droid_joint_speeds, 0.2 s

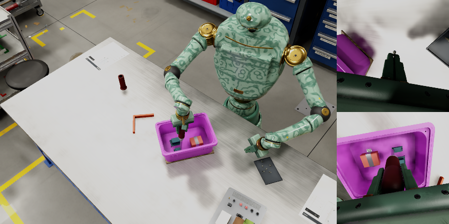R joints 75 21 -59 75 109 -133 -133, 579 -164 195, 3 -4 -100, 70 -71 5, 35. L joints 53 45 -60 92 112 -84 29, 467 173 74, -7 -51 -85, 48 73 -48, 2. Torso joints 323. Base. Camera 1448 301 1521, -55 -34 -76, -47 88 -6

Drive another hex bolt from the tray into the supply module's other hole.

[0.00, 0.00, 0.00, 0.00, 0.00, 0.00, 0.00, 0.80, -0.02, -0.06, -0.06, -0.08, 0.09, 0.36, 1.20, 1.00, 0.000, 0.000, 0.000, 0.00]
